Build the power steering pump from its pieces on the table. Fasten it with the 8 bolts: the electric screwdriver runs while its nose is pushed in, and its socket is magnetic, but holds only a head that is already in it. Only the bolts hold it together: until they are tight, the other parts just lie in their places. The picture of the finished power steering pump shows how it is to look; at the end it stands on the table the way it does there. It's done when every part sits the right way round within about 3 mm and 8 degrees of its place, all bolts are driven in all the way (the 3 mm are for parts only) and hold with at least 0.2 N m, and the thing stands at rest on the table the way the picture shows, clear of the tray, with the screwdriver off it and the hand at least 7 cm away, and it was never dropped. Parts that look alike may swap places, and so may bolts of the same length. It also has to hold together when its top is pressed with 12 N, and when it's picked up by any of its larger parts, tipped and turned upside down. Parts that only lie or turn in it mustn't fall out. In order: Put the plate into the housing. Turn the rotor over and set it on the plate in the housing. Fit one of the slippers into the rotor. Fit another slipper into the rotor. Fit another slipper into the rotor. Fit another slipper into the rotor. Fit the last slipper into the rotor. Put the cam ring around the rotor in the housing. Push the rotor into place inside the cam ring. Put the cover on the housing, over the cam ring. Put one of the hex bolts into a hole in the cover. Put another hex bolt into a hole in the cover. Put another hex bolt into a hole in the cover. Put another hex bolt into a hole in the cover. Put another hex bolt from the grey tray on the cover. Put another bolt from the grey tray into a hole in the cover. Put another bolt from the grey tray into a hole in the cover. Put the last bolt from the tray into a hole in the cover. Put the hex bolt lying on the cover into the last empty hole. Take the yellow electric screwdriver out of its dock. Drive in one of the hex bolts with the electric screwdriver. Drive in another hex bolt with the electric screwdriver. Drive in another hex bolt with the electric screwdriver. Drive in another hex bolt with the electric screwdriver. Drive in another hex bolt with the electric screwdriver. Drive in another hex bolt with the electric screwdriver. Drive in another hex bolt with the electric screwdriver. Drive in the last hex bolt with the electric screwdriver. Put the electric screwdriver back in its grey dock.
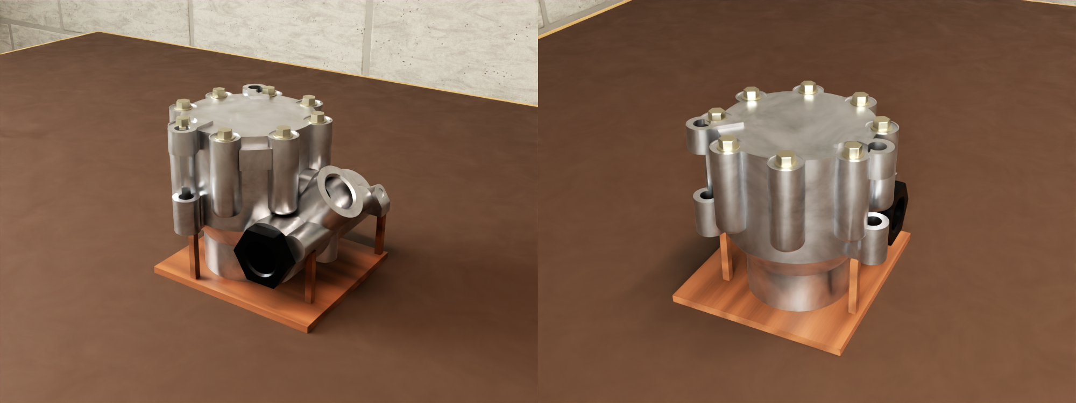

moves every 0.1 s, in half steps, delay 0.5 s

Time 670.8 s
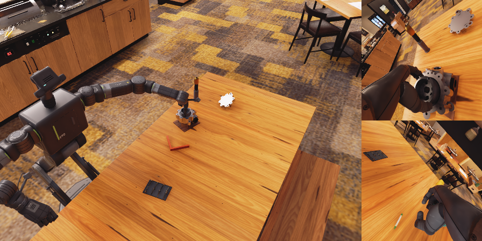C542 R355767394500600500598500478011t517529606i517565608m506544574r490540566l479539560e258742412 L502809620496600500492499400065t515495625i524415625m506415626r490457556l479458551e426751618

L500498498504502504500
L498498500502506500500
L498496500502512498500
L498494502500518498500
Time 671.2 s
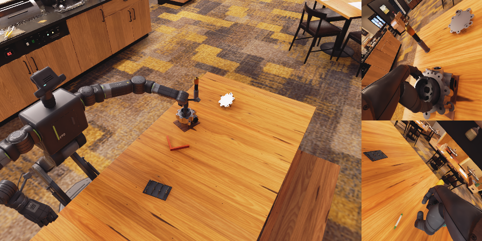C542 R355767394500600500598500478011t517529606i517565608m506544574r490540566l479539560e258742412 L502809620495600500492500400065t515495625i524415625m506415625r490457556l479458551e426751617

L498494500500522498500m501508499
L498496500500524500500
L498496500500526500500
L498496500500524500500
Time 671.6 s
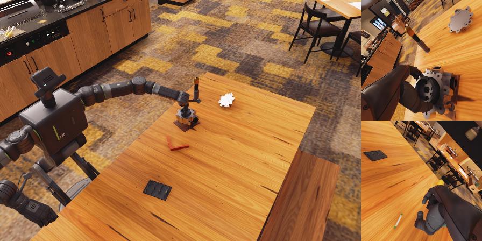C542 R355767394500600500598500478011t517529606i517565608m506544574r490540566l479539560e258742412 L502809620493600502488501401065t515495625i524415625m506415625r490457556l479458551e426751617

L498496500500524500500
L500496500500524500500
L500496500500524500500
L498496498498524500500
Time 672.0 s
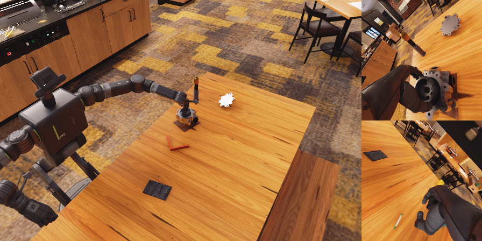C542 R355767394500600500598500478011t517529606i517565608m506544574r490540566l479539560e258742412 L502809620494600503472502404066t515495625i524415625m507415626r490457556l479458551e423751622

L498496498498522500500
L496496498500518500500
L498494500500514498500
L498496500500510498500
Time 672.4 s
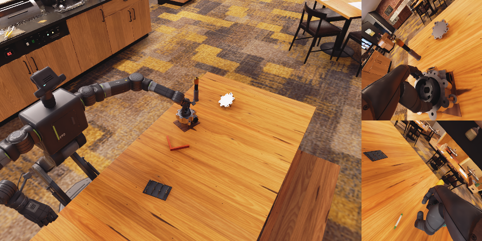C542 R355767394500600500598500478011t517529606i517565608m506544574r490540566l479539560e258742412 L502809620495600504457502410066t515495625i524415625m507415626r490457556l479458551e421750626

hold
hold
hold
hold
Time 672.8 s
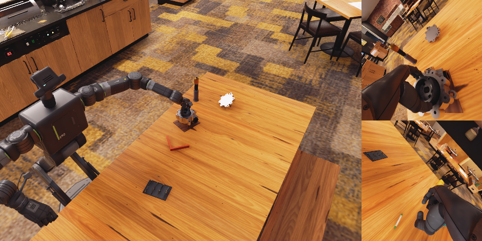C542 R355767394500600500598500478011t517529606i517565608m506544574r490540566l479539560e258742412 L502809620495600505446501416066t515495625i524415625m507415626r490457556l479458551e418750630

hold
hold
hold
hold
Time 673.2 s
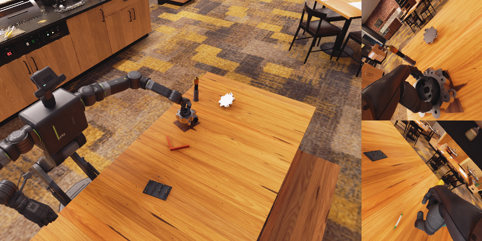C542 R355767394500600500598500478011t517529606i517565608m506544574r490540566l479539560e258742412 L502809620496600505444502417066t515495625i524415625m507415626r490457556l479458551e418750630

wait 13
Lt500483500i499508500m500508499
Lt500493500i500503500m500504500
Lt500501500i500499500m500499500
Lt500501500
Lt500501500i500498500m500498500
L498498498t500502500i500496500m500495500r500501502l500501501
Lt500506500i500491500m500491500
Lt500504500r500502506l500502506
Lr500502506l500502507
L500498500r500501506l500501505
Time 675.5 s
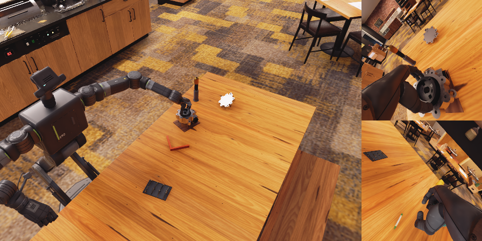C542 R355767394500600500598500478011t517529606i517565608m506544574r490540566l479539560e258742412 L502809620496600505444502417069t515497625i524413625m507413626r490457556l479458551e418750630

Lr500500504l500500503
hold
hold
hold
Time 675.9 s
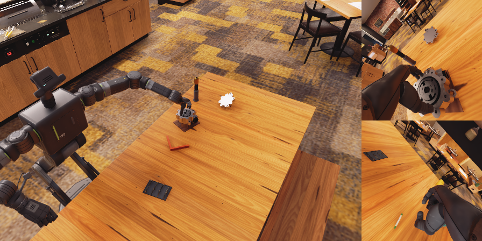C542 R355767394500600500598500478011t517529606i517565608m506544574r490540566l479539560e258742412 L502809620496600505444502417082t515502625i524405625m507405626r490459560l479460555e418750630

hold
hold
hold
L500496500
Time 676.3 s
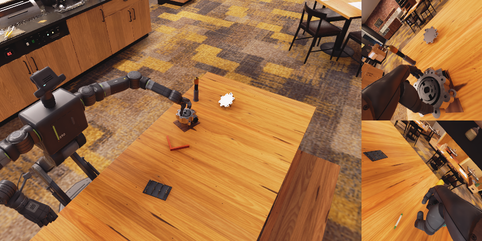C542 R355767394500600500598500478011t517529606i517565608m506544574r490540566l479539560e258742412 L502809620496600505444502417082t515502625i524405625m507405626r490460566l479461559e418750630

L498492500
L498486500
L498478500
L498470500
L498464498
L498466498
L500480500
hold
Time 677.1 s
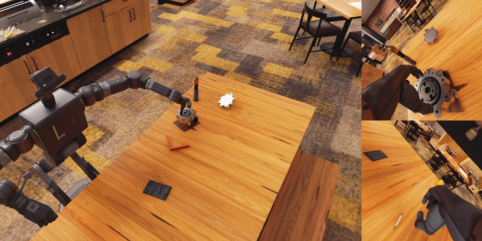C542 R355767394500600500598500478011t517529606i517565608m506544574r490540566l479539560e258742412 L502807620496600505444502417082t515502625i524405625m507405626r490460566l479461559e418749631

hold
hold
hold
hold
